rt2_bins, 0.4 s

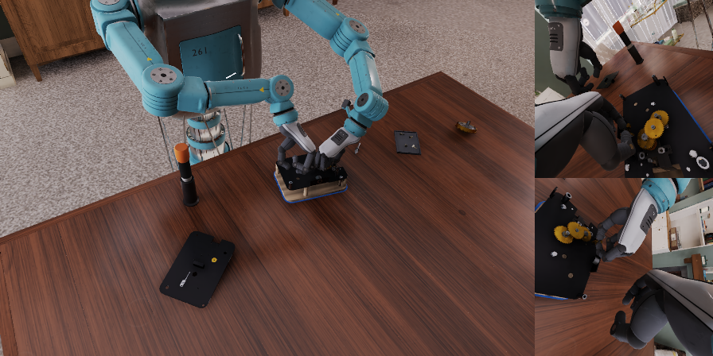R 544 9 906, 19 -48 -86, 78 60 -16, 7, tips 18 31 107, 18 62 108, 7 44 74. L 530 145 842, -5 -4 -100, -7 100 -4, 0, tips 17 -35 106, 19 -55 108, 7 -44 68. Base. Camera 1174 -472 1698, -59 38 -72, 54 84 0

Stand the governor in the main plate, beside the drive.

0 128 128 128 128 128 128 236 128 128 128 128 128 128 128 128 128 127 129 118 127 128 131 255 128 128 128 128 128 128 128 128 128 128 128 128
